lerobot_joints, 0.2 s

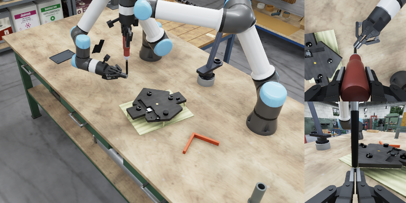R joints -20 30 112 59 50 5, 420 -245 98, -50 86 -9, 87 50 0, 2. L joints 51 32 54 88 91 29, 410 -226 311, 3 -2 -100, -37 -93 0, 36. Camera 1241 849 1063, -53 -55 -64, -74 67 4
{"right_j1.pos": -20.0, "right_j2.pos": 30.2, "right_j3.pos": 112.5, "right_j4.pos": 59.1, "right_j5.pos": 50.4, "right_j6.pos": 4.5, "right_grip.pos": 2, "left_j1.pos": 51.4, "left_j2.pos": 32.0, "left_j3.pos": 54.3, "left_j4.pos": 88.2, "left_j5.pos": 91.2, "left_j6.pos": 29.4, "left_grip.pos": 42}

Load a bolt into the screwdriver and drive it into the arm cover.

{"right_j1.pos": -20.1, "right_j2.pos": 30.2, "right_j3.pos": 112.5, "right_j4.pos": 59.1, "right_j5.pos": 50.4, "right_j6.pos": 4.5, "right_grip.pos": 0, "left_j1.pos": 51.4, "left_j2.pos": 31.9, "left_j3.pos": 54.8, "left_j4.pos": 88.6, "left_j5.pos": 91.2, "left_j6.pos": 29.4, "left_grip.pos": 31}
